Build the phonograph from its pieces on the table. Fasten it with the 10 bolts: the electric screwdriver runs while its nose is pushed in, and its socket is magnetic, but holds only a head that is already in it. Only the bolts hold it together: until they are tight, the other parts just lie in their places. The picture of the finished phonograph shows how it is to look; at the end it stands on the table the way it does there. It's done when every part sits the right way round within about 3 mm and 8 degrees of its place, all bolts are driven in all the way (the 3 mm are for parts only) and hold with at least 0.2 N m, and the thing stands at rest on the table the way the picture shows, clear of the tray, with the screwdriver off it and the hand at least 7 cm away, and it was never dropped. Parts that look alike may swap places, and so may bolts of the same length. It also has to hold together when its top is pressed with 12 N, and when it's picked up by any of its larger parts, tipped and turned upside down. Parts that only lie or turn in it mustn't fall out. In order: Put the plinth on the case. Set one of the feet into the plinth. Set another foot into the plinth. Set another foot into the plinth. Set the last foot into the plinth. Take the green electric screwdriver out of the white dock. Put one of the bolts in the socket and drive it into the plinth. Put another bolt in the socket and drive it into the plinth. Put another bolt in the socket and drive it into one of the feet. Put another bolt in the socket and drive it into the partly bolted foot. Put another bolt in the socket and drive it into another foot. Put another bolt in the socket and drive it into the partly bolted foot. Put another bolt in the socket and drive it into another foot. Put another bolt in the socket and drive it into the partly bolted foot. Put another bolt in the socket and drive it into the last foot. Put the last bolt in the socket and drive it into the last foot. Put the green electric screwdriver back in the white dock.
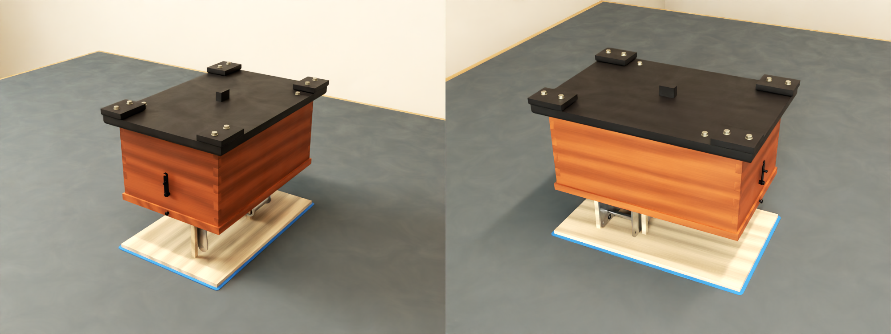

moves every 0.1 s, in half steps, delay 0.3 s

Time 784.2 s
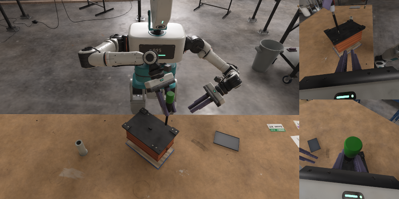C545 R523661384535576445415501447029e427622437 L556688415426562473464499593015e634682494

R476504425498512499500 L572472485503462453500
R484506446498508499500 L563472487501464456500e489456444
R491506468498504499500 L554474490501470465500e491454455
R496506486 L537482495500480475500
R499506497 L522490497500488485500e495482482
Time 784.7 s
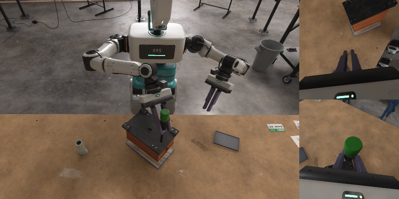C545 R515661360528576441409501458029e432624435 L576682410475588459437517575015e638665481

R502502501 L509496499
R501500503500502500500 L504498501
L500500500500500500500
L500500500
hold
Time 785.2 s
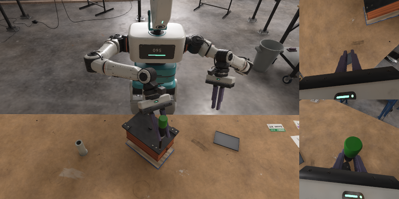C545 R514663355527575440408501460029e433626435 L585677408501590457429531564015e637657474

hold
hold
hold
hold
hold
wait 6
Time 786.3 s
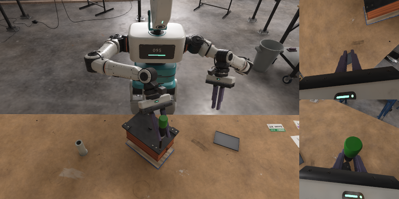C545 R514663355526575440408501461029e433626435 L586677409501590457429531564015e637657474

hold
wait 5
R500500500
R500502500
R502506501
R501508503
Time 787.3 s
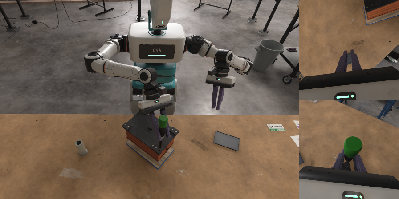C545 R514663355526575440408501461029e433626435 L586677409501590457429531564015e637657474

R499506502
R498504499
R500504500
R500504500
R501504503
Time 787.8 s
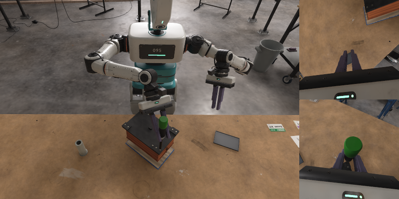C545 R514665355526575440408501461029e433626434 L586677409501590457429531564015e637657474

hold
hold
R500498500
hold
hold
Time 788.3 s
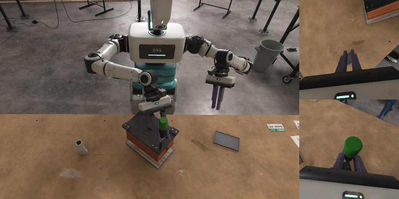C545 R514666355526575440408501461029e433627434 L586677409501590457429531564015e637657474

hold
hold
hold
R502500501
R502504501
R499506502
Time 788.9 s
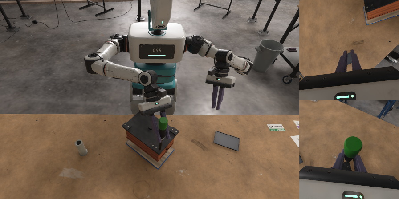C545 R514666355526575440408501461029e433627434 L586677409501590457429531564015e637657474

R499508502
R498508499
R500508500
R500508500
R502510501
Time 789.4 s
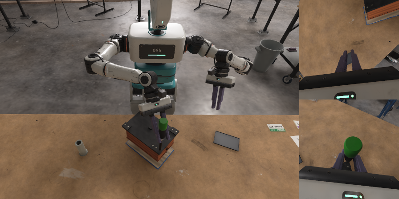C545 R514668355526575440408500461029e433628434 L586677409501590457429531564015e637657474

hold
hold
R500508500
hold
R500510500
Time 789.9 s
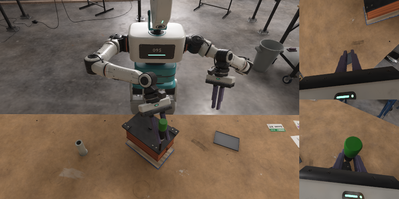C545 R514669355526575440408501461029e433628434 L586677409501590457429531564015e637657474

hold
hold
hold
hold
R501510498
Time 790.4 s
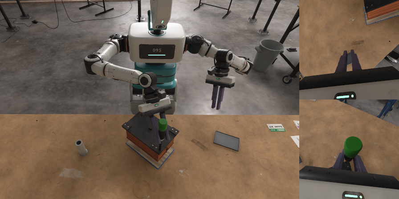C545 R514669355526575439408501461029e433628434 L586677409501590457429531564015e637657474

hold
R502510501
R502510501
R500510500
hold
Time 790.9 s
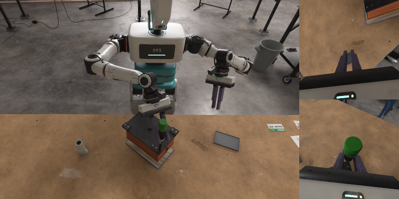C545 R514669355526575440408501461029e433628434 L586677409501590457429531564015e637657474

R501510498
hold
hold
R500510500
hold
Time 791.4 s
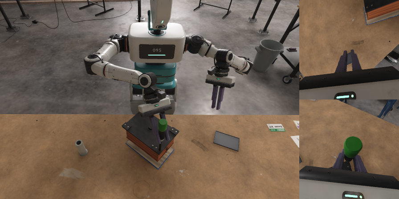C545 R514669355526575440408501461029e433629434 L586677409501590457429531564015e637657474

hold
R500510500
hold
hold
R501510498
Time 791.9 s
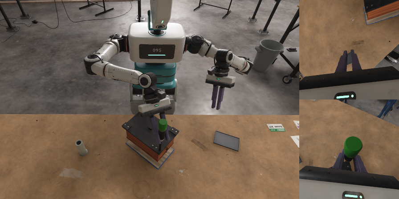C545 R514669355526575439408501461029e433629434 L586677409501590457429531564015e637657474

hold
R500510500
hold
hold
R501510498
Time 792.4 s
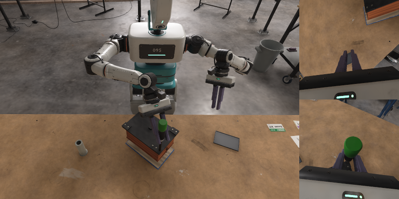C545 R514670355526575440408501461029e433629434 L586677409501590457429531564015e637657474

hold
hold
R502510501
hold
hold
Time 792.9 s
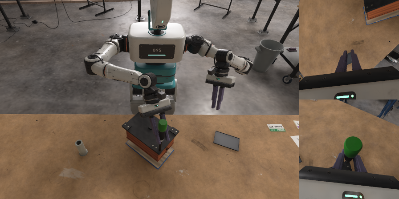C545 R514670355526575440408501461029e433629434 L586677409501590457429531564015e637657474

hold
R500510500
R501512498
hold
hold
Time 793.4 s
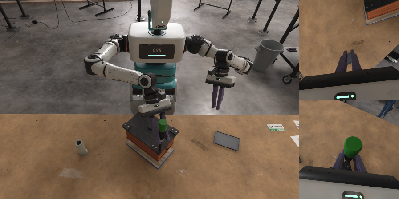C545 R514670355526575439408500461029e433629434 L586677409501590457429531564015e637657474

hold
hold
hold
hold
hold
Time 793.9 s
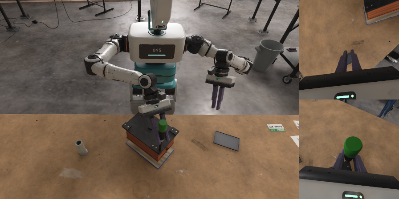C545 R514670355526575440408501461029e433629434 L586677409501590457429531564015e637657474

hold
hold
R502510501
hold
R500512500
